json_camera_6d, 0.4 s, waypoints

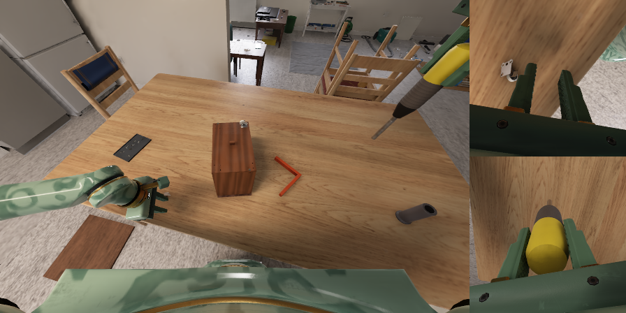R 388 -157 294, -9 59 80, -13 -80 58, 37. L -237 160 519, 18 46 87, 12 87 -49, 27. Base. Head 0 54. Camera 586, 0 -59 -81
{"right": {"position": [0.388, -0.157, 0.294], "rotation": [-0.987, 0.053, -0.152, -0.132, -0.803, 0.580], "gripper": 0.037}, "left": {"position": [-0.237, 0.160, 0.519], "rotation": [0.976, -0.191, -0.104, 0.117, 0.865, -0.487], "gripper": 0.027}, "base": [0.000, 0.000, 0.000], "head": [0.000, 0.941]}

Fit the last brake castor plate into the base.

{"right": {"position": [0.388, -0.158, 0.293], "rotation": [-0.987, 0.052, -0.150, -0.131, -0.801, 0.584], "gripper": 0.000}, "left": {"position": [-0.273, 0.154, 0.537], "rotation": [0.794, -0.598, -0.111, 0.504, 0.749, -0.429], "gripper": 0.023}, "base": [0.000, 0.000, 0.000], "head": [0.000, 0.939]}
